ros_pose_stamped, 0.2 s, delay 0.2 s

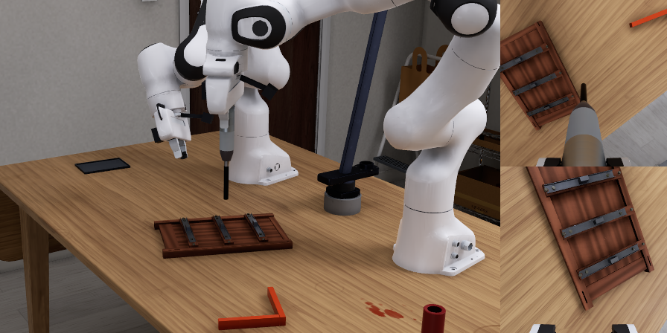R 410 -161 181, -4 47 -88, 66 68 33, 40. L 457 128 342, -1 0 -100, 71 70 0, 32. Camera 1359 1529 774, -54 -78 -31, -83 56 2
right_pose: {position: {x: 0.4103, y: -0.1609, z: 0.1812}, orientation: {x: -0.335, y: -0.911, z: -0.217, w: 0.104}}
right_gripper: {position: 0.0400}
left_pose: {position: {x: 0.4570, y: 0.1282, z: 0.3419}, orientation: {x: -0.385, y: -0.923, z: 0.000, w: 0.005}}
left_gripper: {position: 0.0321}

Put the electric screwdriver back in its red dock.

right_pose: {position: {x: 0.3861, y: -0.1655, z: 0.2158}, orientation: {x: -0.224, y: -0.962, z: -0.147, w: 0.053}}
left_pose: {position: {x: 0.4955, y: 0.2172, z: 0.3447}, orientation: {x: -0.384, y: -0.923, z: -0.002, w: 0.005}}
left_gripper: {position: 0.0000}
